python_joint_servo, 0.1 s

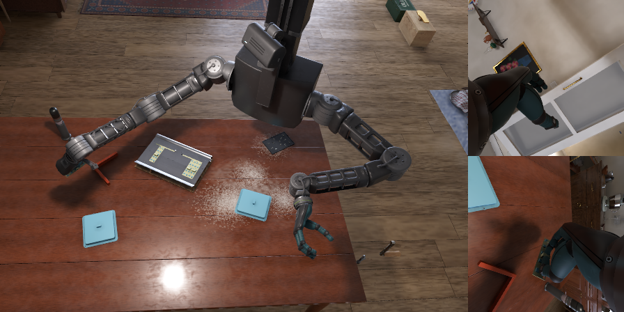R joints 56 38 -20 51 7 -92 3, 599 -623 177, -51 -29 -81, 79 -52 -32, 0, tips 18 35 106, 19 54 108, 7 45 63, -10 43 55. L joints 94 67 -103 126 -5 -86 9, 577 390 375, 42 91 0, -91 42 0, 75, tips 15 -2 125, 21 -92 126, 4 -92 125, -12 -92 122. Torso joints 407. Base. Camera 1119 234 1419, -57 -19 -80, -41 91 8
right.servo_j([0.978, 0.665, -0.349, 0.882, 0.128, -1.601, 0.049])
right.gripper.move(0.000)
right.move_thumb(0.018, 0.035, 0.106)
right.move_index(0.019, 0.054, 0.108)
right.move_middle(0.007, 0.045, 0.063)
right.move_ring(-0.010, 0.043, 0.055)
left.servo_j([1.641, 1.178, -1.797, 2.193, -0.082, -1.505, 0.148])
left.gripper.move(0.075)
left.move_thumb(0.015, -0.002, 0.125)
left.move_index(0.021, -0.092, 0.126)
left.move_middle(0.004, -0.092, 0.125)
left.move_ring(-0.012, -0.092, 0.122)
torso.move(0.407)
base.move(0.000, 0.000, 0.000)

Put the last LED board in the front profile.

right.servo_j([0.948, 0.698, -0.373, 0.960, 0.218, -1.645, -0.230])
right.move_thumb(0.018, 0.038, 0.104)
right.move_index(0.020, 0.049, 0.105)
right.move_ring(-0.010, 0.043, 0.056)
base.move(0.000, 0.000, -0.001)
